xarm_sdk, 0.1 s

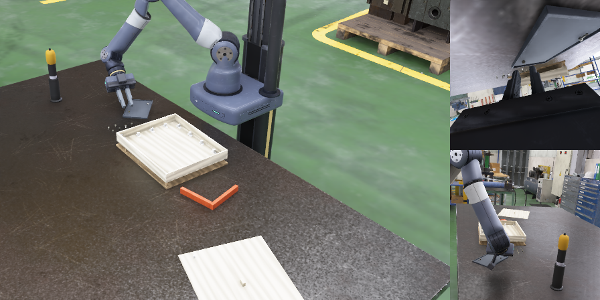R 435 -147 35, 23 79 -57, -96 28 0, 20. Base. Camera 1512 1477 1062, -60 -60 -54, -73 68 5
arm.set_servo_cartesian([435.4, -146.8, 34.9, -179.7, 55.0, -106.0])
arm.set_gripper_position(155)
base.move(0.0, 0.0, 0.0)

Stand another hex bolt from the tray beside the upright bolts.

arm.set_servo_cartesian([435.3, -145.1, 33.4, -179.7, 55.0, -106.0])
arm.set_gripper_position(78)
base.move(0.0, 0.2, 0.0)
